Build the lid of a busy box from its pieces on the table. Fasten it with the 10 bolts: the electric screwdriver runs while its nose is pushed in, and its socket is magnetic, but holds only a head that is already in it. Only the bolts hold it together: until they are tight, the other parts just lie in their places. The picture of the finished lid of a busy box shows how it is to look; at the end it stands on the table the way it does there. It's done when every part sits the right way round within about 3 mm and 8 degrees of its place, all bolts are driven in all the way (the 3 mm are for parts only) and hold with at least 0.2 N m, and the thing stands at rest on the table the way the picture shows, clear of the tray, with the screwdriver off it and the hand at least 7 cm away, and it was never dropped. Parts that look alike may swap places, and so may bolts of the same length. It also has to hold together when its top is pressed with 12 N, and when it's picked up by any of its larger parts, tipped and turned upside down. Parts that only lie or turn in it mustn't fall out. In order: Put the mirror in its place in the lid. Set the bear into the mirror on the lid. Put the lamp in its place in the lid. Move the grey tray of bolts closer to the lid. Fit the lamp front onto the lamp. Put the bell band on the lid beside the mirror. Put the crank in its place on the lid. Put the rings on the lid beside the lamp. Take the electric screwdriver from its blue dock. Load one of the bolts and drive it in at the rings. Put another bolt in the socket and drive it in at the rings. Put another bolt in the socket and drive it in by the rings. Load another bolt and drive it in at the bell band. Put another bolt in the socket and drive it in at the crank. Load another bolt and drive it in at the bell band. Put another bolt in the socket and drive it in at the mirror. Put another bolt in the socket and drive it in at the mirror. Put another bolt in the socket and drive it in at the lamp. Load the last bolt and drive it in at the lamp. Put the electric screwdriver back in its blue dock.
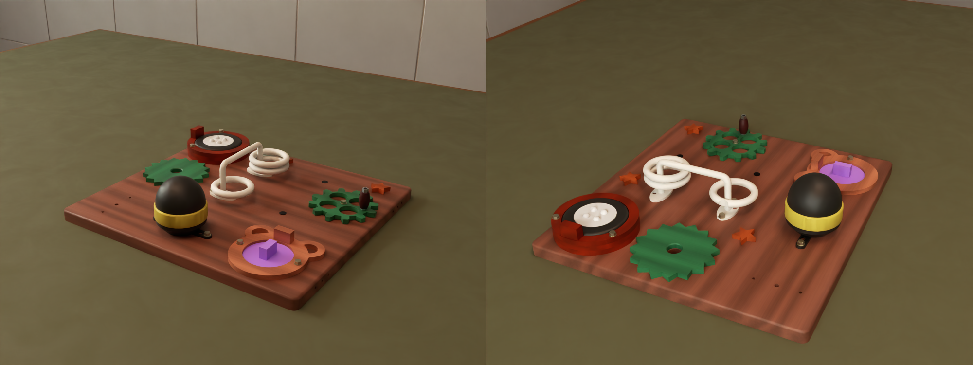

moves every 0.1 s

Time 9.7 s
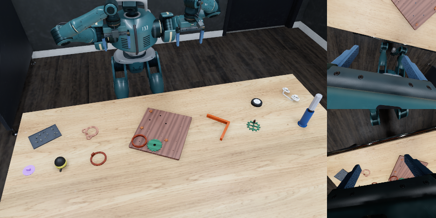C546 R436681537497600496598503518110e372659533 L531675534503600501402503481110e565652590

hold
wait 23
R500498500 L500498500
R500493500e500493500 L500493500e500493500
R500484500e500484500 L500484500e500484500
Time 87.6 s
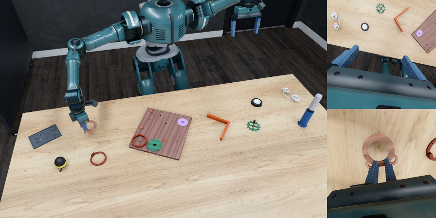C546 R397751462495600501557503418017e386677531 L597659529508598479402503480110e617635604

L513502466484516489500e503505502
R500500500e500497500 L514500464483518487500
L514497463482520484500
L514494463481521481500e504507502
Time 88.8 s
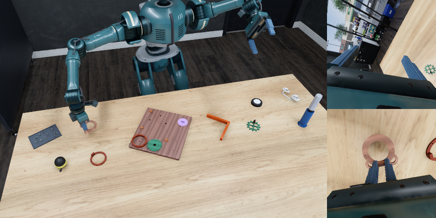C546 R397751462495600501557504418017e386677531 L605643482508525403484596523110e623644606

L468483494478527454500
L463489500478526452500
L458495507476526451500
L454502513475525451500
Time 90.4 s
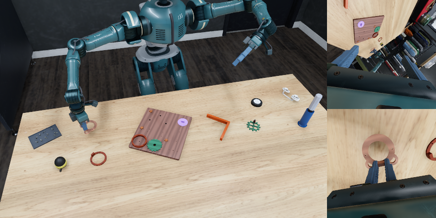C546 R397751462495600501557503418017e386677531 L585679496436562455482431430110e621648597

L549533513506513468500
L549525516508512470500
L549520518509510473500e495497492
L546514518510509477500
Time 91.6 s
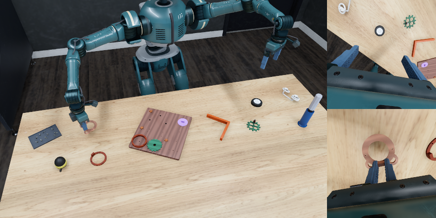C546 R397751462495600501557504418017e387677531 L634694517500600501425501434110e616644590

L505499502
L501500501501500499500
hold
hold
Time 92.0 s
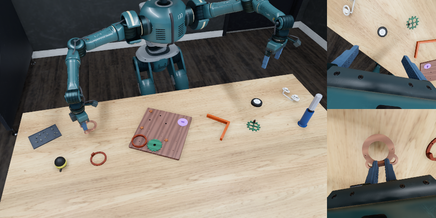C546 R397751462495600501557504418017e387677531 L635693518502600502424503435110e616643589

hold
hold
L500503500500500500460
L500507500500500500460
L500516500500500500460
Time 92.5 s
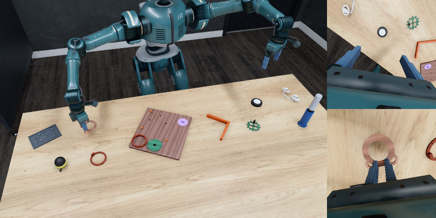C546 R397751462495600501557503418017e387677531 L635695518502600502424503435096e616644589

L499526500500500500462
L499535500
L500543500
L499548500e509523502
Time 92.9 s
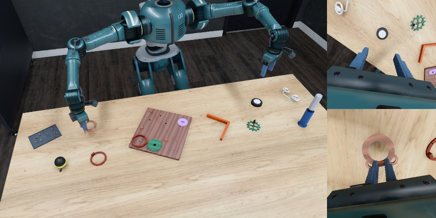C546 R397751462495600501557503418017e387677531 L635712518502600503424503435062e619649590

L500549501
L501550500
L502548499499500500500
L501549500
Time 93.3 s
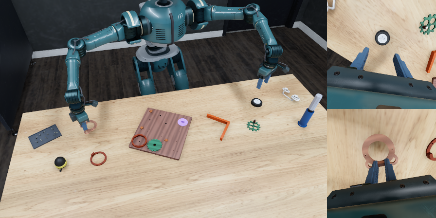C546 R397751462495600501557504418017e387677531 L635733518502600502424503435062e622659589

L501549500
L500544500
L500537500
L500527500
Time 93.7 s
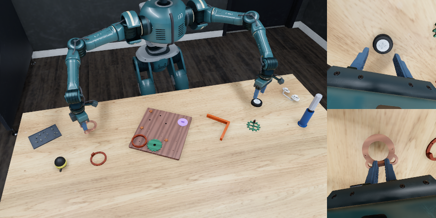C546 R397751462495600501557503418017e387677531 L635752518502600502424503435062e622668587

L500518500
L500509500
L500503500
hold
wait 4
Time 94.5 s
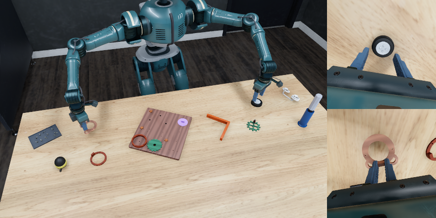C546 R397751462495600501557503418017e387677531 L635755518502600502424503435062e622671586

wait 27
L500502499500499500500
L500505498500497500500
L500510497500495500500
L500514496500495500500
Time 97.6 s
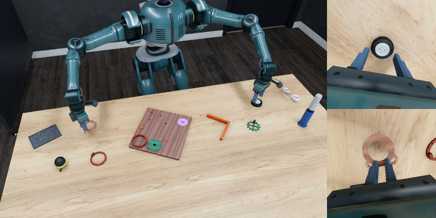C546 R397751462495600501557503418017e387677531 L635757517502600502427503432062e621673585

L500514497500497500500
L500511499500498500500
L500507500
L500505500
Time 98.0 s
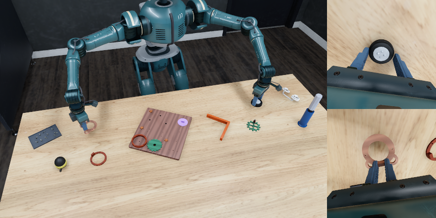C546 R397751462495600501557503418017e387677531 L635762517502600502429503429063e620675583

hold
hold
L500502499500500500460
L500502499500500500460
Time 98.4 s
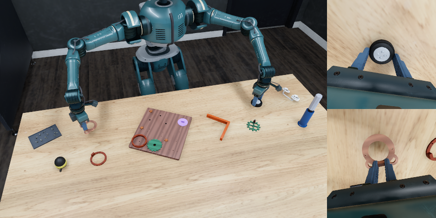C546 R397751462495600501557503418017e387677531 L635762517502600502430503429060e620676583

L500502499500500500490
L500502500500500500490
L500502500500500500490
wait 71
R501500500
R505499500500501500500 L500498500
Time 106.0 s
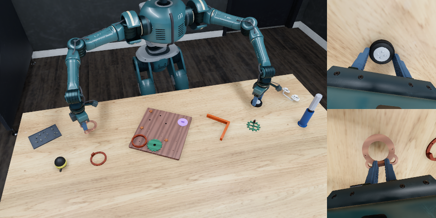C546 R398751462495600501557503418017e387677531 L635762517502600502430503429059e620676583

R509498500500502500500 L500492500
R519498503500504500500 L500481499
R529498505500507500500 L499474499
R539499506500509500500 L500477500
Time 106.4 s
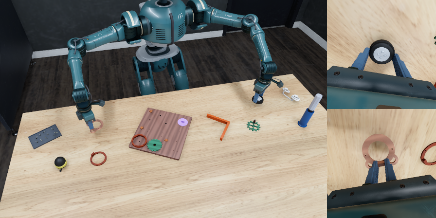C546 R408750463495600501550503414017e387676531 L635754516502600502430503429059e621672584

R547500507500510499500 L501485500
R551500509500511500500e507497491 L501493500
R551500509500511500500
R552499508500511499500 L500500500
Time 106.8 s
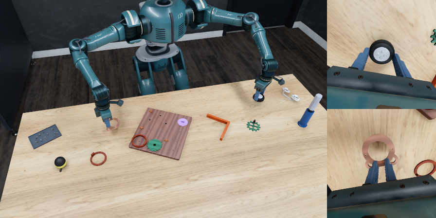C546 R430750466495600502536503407017e390676527 L635751516502600502430503429059e621670585

R552500507500511499500
R551499508500512500500e518497482
R551498509500512500500
R550498508500511500500
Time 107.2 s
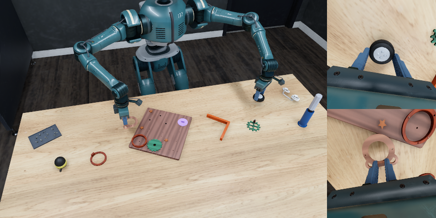C546 R453749469496600502519503402017e397675520 L635751516502600502430503429059e621669585

R550501509501511500500
R551500509500511499500e527498481
R551499509500511499500
R551498509500512500500
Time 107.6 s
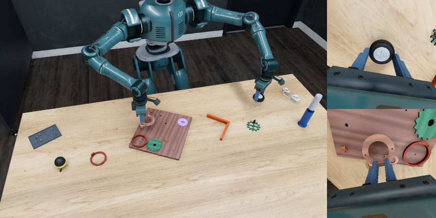C546 R476749473496600503502503400017e409675511 L635751516502600502430503429059e621669584

R550498510500512500500
R549497509500511500500e535498485
R550498508500511500500
R552499508500511499500
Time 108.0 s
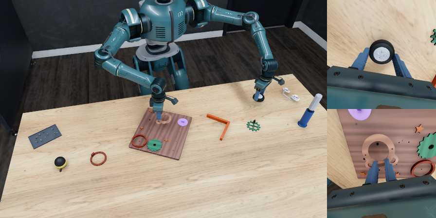C546 R498748476496600504485504401017e425675504 L635751516502600502430503429059e621668584

R551501508500511499500
R547503508499510500500
R539507506499509500500
R528512504500507499500e527504498
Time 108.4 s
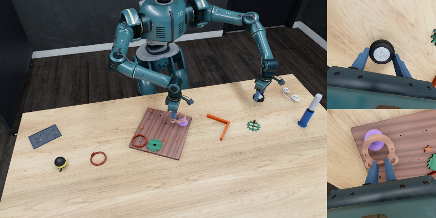C546 R517750478497600504470503405017e443677501 L635751516502600502430503429059e621669584

R518515503500504499500
R508513501
R503510500
R500506500500500500500
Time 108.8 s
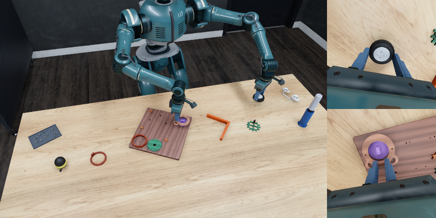C546 R521755478498600504468503405017e448679501 L635751516502600502429503429059e621669584

hold
hold
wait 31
R501500500499500501500
R502501500497501503500
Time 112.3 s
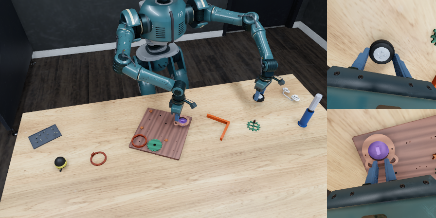C546 R521756479497600504468503405017e448680501 L635751516502600502430503429059e621669584

R502501501496501504500
R502502502496500504500
R502503502496500503500
R501503501497501503500
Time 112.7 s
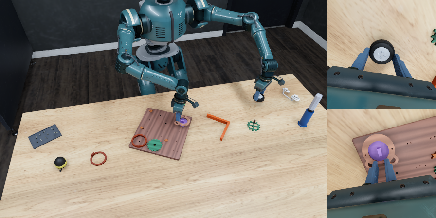C546 R521757479492600498468495406017e452679501 L635751516502600502430503429059e621669584

R500503500
R500502500500500500500
R499501499
R499501499501500499500
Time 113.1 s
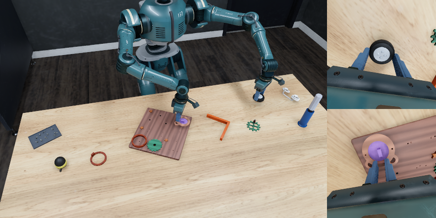C546 R521758479491600497467494406017e452679501 L635751516502600502430503429059e621669584

R499501499
R499501499501500499500
R499500499502500498500
R498501500502500498500
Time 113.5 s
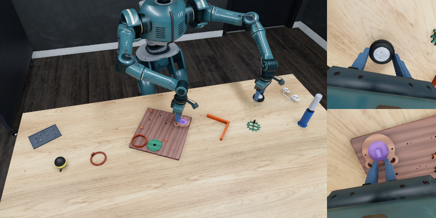C546 R521758478493600499467497406017e451680501 L635751516502600502430503429059e621669584

R498501500502500498500
R499501500502500498500
R500501500502500498500
R500502500502500498500
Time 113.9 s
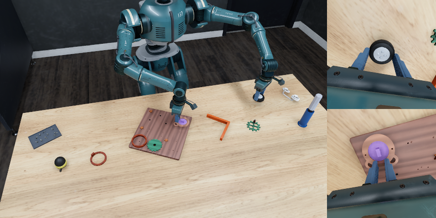C546 R521759479495600502467500406017e449681501 L635751516502600502430503429059e621669584

R500502500502500498500
hold
R500501499501500499500
hold
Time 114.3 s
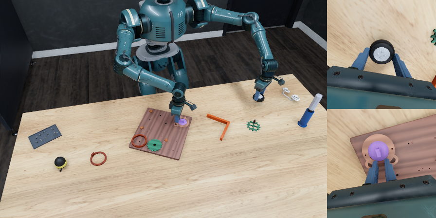C546 R520759478498600504467503406017e449681501 L635751516502600502430503429059e621669584

hold
hold
hold
hold
hold
hold
hold
hold
hold
hold
hold
hold
hold
hold
hold
hold
R500501500
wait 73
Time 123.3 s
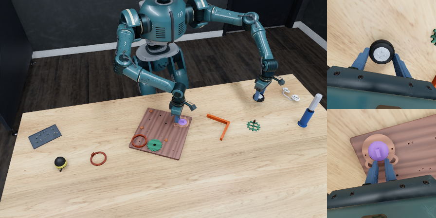C546 R520759478498600504467503406017e448682501 L635751516502600502430503429059e621669584

R500500499500500500515 L500499500
R500500499500500500511 L500495500
R500500500 L500491501
R500498501 L500492501
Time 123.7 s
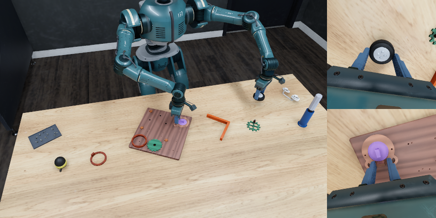C546 R520759478498600504467503406028e449682501 L635749516502600502429503429059e621668585

R500494501
R500487500
R500481500
R500479500
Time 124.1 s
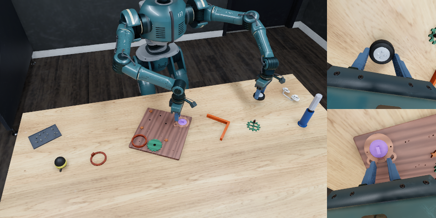C546 R520753478498600504467503406028e448679501 L635748517502600502429503429059e621667585

R500480500
R500484500
R500490500
R500496500
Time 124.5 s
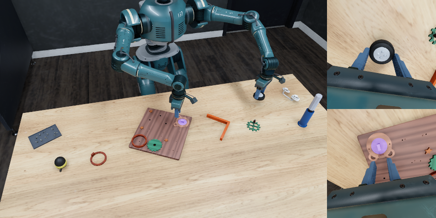C546 R520747478498600504467503406028e447676501 L635748517502600502430503429059e621667585

hold
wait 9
B500496498
B499490494
B497482490
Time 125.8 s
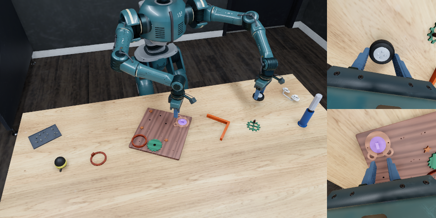C546 R518747478498600504466503406028e444676500 L633749515502600502429503430059e619667584

B496476486
B496471483
B496469481
B496467481
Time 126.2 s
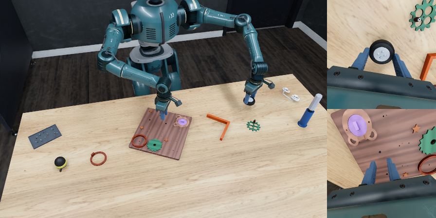C546 R499747474498600505462503408028e427676500 L616749505502600502426503433059e606667575

B496468482
B496470483
B496475485
B497480488
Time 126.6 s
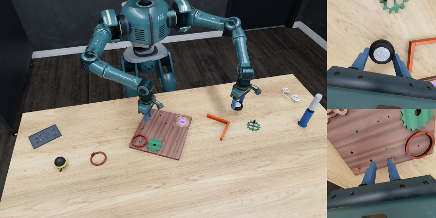C546 R479747470498600505457504410028e408676501 L597748496502600502422503437059e591667566

B498486491
B499493496
B500496498
R501499500 B500493496
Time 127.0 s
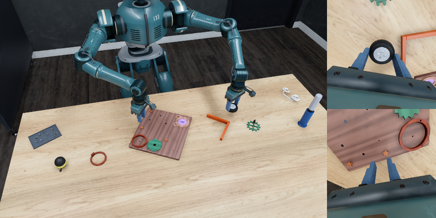C546 R473747470498600505455503411028e402676501 L591748493502600502421503439059e586667563

B500486491
B500478486
B500472483
B499469482
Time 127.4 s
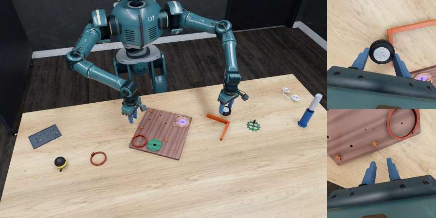C546 R460747467498600505452503412028e390676501 L579749486502600502419503442059e576667556

B499467481
B500467480
B500469481
B500472483
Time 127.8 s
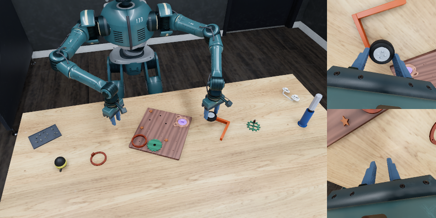C546 R438747464499600505447504415028e371676502 L558748476502600502416503446059e559667546

B500477486
L501500500 B500483489
B500490494
B500496497
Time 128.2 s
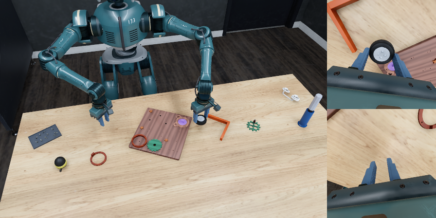C546 R425747463499600505444504417028e360676503 L546748471503600502414503449059e550667541

B500495497
B501489494
B502481490
B503475485
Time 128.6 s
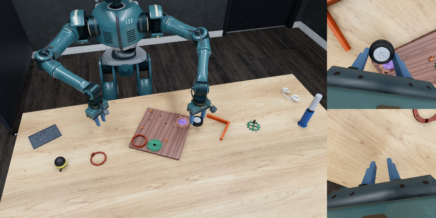C546 R419747462499600505443503418028e354676504 L539749468502600501413503451059e544667538

B504471483
B504468481
B504466481
B504468481
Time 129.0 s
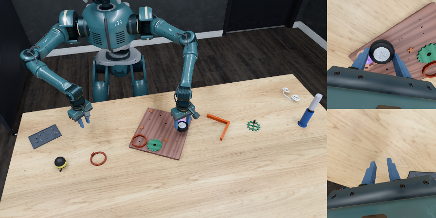C546 R398747460499600505438503421028e335676505 L519748459502600502410503456059e528667528

B503470482
B503474485
B502480488
B502486492
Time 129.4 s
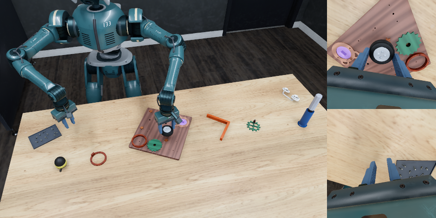C546 R380747459500600505435504424028e320676507 L501748452503600501408503460059e513667521

B501493496
hold
hold
hold
